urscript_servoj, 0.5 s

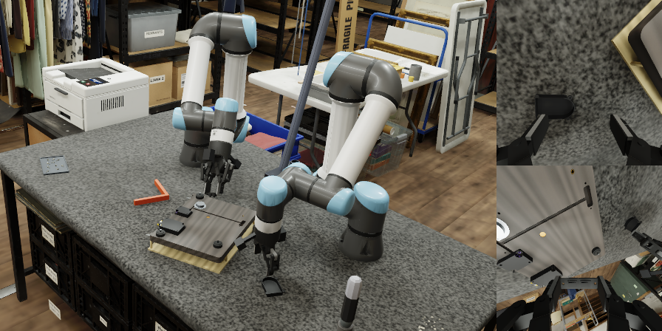R joints 41 8 123 166 93 44, 410 47 187, 47 34 -81, -2 93 38, 52. L joints -9 3 128 121 84 -32, 453 320 78, -15 -12 -98, -38 -91 17, 84. Camera 1482 1122 1032, -67 -59 -44, -69 72 9
servoj([0.7163, 0.1375, 2.1530, 2.8945, 1.6193, 0.7747]) # right
rq_move(99) # right
servoj([-0.1507, 0.0474, 2.2375, 2.1146, 1.4689, -0.5645]) # left
rq_move(4) # left

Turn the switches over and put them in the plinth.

servoj([0.7779, 0.1800, 2.0289, 2.6023, 1.6165, 0.1639]) # right
rq_move(128) # right
servoj([-0.1657, -0.0178, 2.3893, 2.3668, 1.5688, -0.6479]) # left
rq_move(3) # left
